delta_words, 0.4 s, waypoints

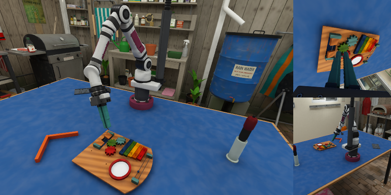R -149 394 477, 30 88 -38, 89 -40 -22, 6. Camera 485, 3 46 89, 100 -7 0

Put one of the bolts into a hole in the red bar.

R right 77 down 2 near 56 tipnear 8 ccw 29 tipleft 12 close 6
